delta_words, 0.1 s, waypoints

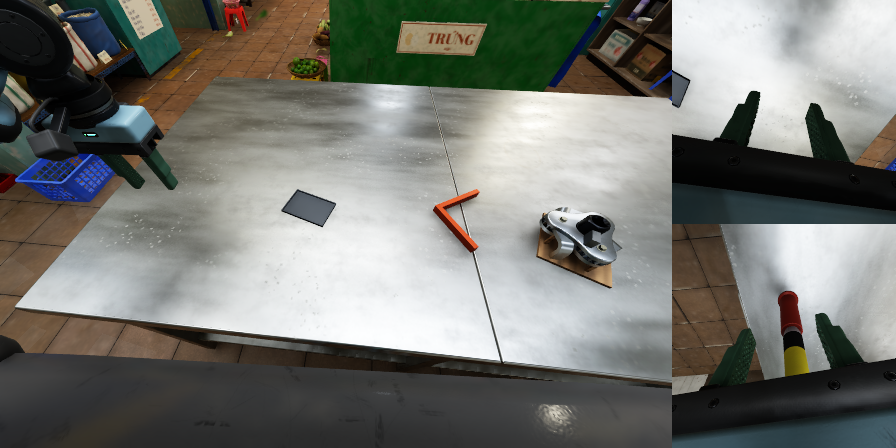R 741 250 85, 18 98 1, -5 0 100, 64. L -316 286 293, 0 100 1, -100 0 4, 49. Base. Camera 457, 0 82 58, 100 0 0

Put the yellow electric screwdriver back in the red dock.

R left 3 up 2 tipaway 0 open 1 L right 0 tipaway 0 B501499500
